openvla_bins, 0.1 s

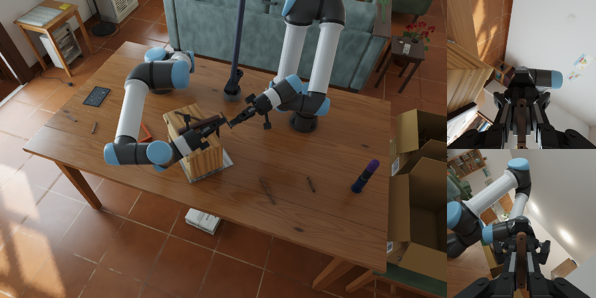R -11 -102 1121, 84 -54 9, 7 -6 -100, 10. L 42 -103 1124, -84 54 -9, 6 -6 -100, 27. Camera 1169, 0 -60 -80

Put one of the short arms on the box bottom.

128 128 128 128 128 128 0 128 128 128 128 128 128 79
